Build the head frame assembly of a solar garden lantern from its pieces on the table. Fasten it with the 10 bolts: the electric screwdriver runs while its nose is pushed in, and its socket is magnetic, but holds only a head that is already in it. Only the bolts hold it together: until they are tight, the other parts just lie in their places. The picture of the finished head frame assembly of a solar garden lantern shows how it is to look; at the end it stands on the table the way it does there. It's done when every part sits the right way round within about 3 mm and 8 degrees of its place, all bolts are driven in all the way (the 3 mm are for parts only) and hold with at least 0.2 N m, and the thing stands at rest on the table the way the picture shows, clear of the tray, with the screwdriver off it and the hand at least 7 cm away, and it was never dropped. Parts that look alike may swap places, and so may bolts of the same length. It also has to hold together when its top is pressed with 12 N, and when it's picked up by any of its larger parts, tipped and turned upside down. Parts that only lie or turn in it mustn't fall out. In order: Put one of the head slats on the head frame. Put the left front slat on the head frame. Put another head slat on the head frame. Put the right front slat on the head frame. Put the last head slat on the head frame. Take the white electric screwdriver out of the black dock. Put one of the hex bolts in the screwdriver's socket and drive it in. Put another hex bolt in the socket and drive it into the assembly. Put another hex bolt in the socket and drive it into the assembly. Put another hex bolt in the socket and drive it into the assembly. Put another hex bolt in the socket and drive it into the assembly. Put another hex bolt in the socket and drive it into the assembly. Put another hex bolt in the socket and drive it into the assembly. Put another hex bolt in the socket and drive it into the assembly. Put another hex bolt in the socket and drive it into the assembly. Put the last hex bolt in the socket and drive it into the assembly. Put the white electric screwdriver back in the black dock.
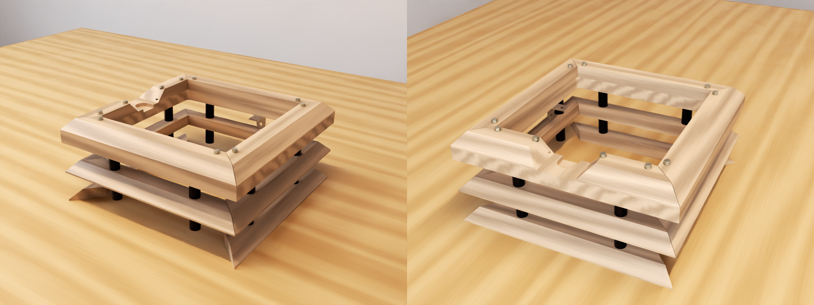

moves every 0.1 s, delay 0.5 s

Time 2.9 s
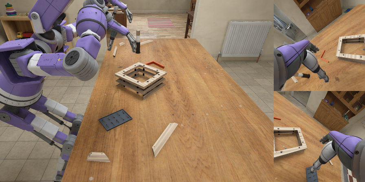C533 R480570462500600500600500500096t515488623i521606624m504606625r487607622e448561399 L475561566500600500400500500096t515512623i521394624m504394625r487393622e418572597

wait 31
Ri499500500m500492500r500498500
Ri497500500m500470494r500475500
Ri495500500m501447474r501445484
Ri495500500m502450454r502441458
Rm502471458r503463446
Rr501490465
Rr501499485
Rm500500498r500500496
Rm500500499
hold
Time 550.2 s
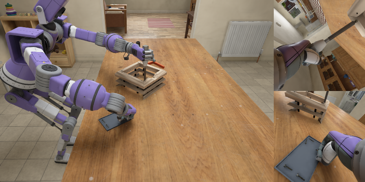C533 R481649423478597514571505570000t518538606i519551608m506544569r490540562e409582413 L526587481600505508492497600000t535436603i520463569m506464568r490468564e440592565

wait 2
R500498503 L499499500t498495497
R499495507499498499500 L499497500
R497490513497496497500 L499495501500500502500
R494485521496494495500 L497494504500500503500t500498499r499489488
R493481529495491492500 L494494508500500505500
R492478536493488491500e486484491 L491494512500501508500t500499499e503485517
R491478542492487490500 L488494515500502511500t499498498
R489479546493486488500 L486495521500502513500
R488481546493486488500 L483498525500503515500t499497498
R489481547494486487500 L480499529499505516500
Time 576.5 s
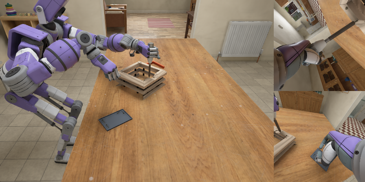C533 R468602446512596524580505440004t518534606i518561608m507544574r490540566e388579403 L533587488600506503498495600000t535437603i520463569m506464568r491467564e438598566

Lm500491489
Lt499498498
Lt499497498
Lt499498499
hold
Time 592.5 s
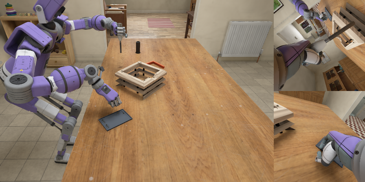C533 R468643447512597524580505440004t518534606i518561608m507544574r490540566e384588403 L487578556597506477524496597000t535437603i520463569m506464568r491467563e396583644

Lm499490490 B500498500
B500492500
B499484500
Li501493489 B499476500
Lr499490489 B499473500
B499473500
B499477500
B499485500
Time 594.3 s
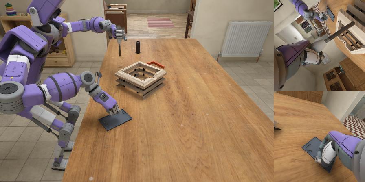C533 R468643431512596524580505440004t518534606i518561608m507544574r490540566e383588387 L486578540597507477524496597000t535437603i520463569m505464568r491467563e396583628

hold
hold
Lr498490489
Lm500491490
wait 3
Lm499490490r499490489
hold
hold
Li501493489
Lr500490489
hold
R501502502
R504505505 Lm500491490
R507509510
R510512514500499500500
R510514513 Lm501490490
R507513508
R503510505
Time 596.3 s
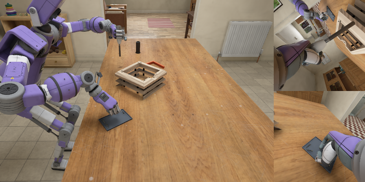C533 R468644432512596524580505440004t518534606i518561608m507544574r490540566e385589387 L486578540597507477524496597000t535437603i520463568m505464568r491467563e396583628

R501508502
R500507500
R500505500
R500503500
Lm500491490
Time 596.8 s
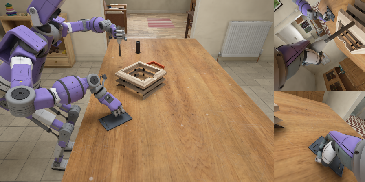C533 R473650438511596524581505441004t518534606i518561608m507544574r490540566e390595391 L487578540597507477524496597000t535437603i520463568m506464568r491467563e396583628

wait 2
Lm499490490r499490489
Rt500500502
hold
Rt500504501i501494500
hold
Ri501494500
Ri501494499
hold
Rt499501501
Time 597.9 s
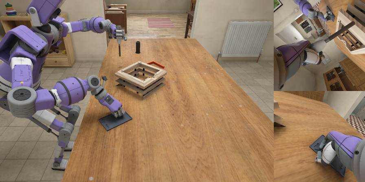C533 R473651438511596524581505441003t518534606i518561608m507544574r490540566e390596391 L486578540597506477524496597000t535437603i520463568m505464568r491467563e396583628

Rt500498500i500499499 Lm500491490
Rt500500499i500497498m500500498r500501499
Rt500501499m500500497r500500497
Rm500500497
R500502499m500500497r500500497 Lm501490490
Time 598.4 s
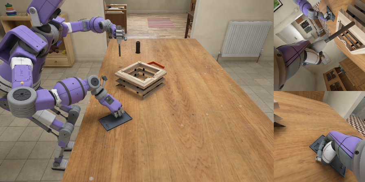C533 R473652438511596524581505441000t518538606i519552608m507544574r490540566e390596391 L486578540597506477524496597000t535437603i520463568m505464568r491467563e396583628

R502502497m500500497r500500497
R503502495m500500497
R504502494m500500497r500501498 Lr498490488
R504501494t500502500m500500497
R504501495r500501499
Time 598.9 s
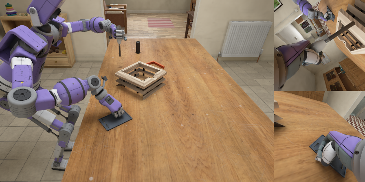C533 R473652438511596524581505441000t518537605i519551607m507544571r490540563e390596391 L486578540597506477524496597000t535437603i520463568m505464568r491467563e396583628

R503501496r500501499
Lm500491490
R500500499 Lr499490489
R500498500
R500495500
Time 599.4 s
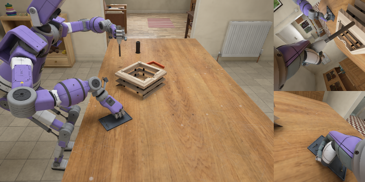C533 R474652435511596524581505441000t518537605i519550607m507544567r490541560e390596391 L486578540597506477524496597000t535437603i520463568m506464568r490467563e396583628

R500491500t500503499i501497499 Lm499490490
R500491499
Lr500490489
R500499500i500497498
hold
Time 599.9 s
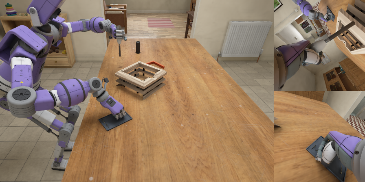C533 R475652434511596524581505441000t518537606i519550607m507544566r490542559e390596391 L487578540597507477524496597000t535437603i520463568m506464568r490467563e396583628

Li501492490
hold
Lm500491490
Rt500502499
Ri501498498m500500501
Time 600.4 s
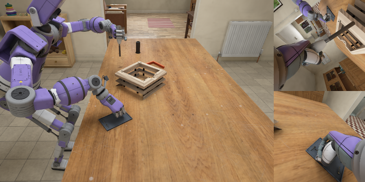C533 R475649434511596524581505441000t518537606i519550608m507544566r490542559e390595390 L487578540597507477524496597000t535437603i520463568m505464568r491467563e396583628

Rr500499501 Lm501490490
Rt500501500i500498499m500500502
Rr500499502
hold
Rm499500501
Rr500500501
